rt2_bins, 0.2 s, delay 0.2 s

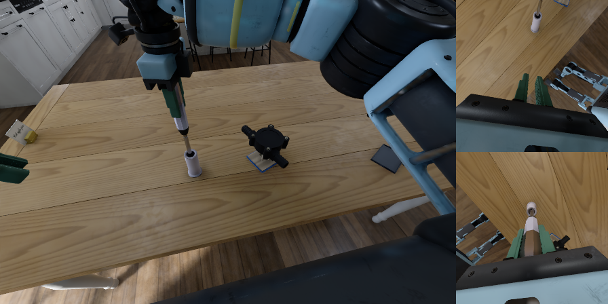R 548 27 1021, 1 0 -100, 96 -29 1, 28. L 404 254 1050, 21 -37 -91, -87 -50 0, 15. Base. Head -12 50. Camera 207 -16 1252, 63 -13 -77, -21 -98 0

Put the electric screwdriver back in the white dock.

0 128 128 117 128 128 128 254 128 128 128 128 128 128 220 128 128 128 128 128
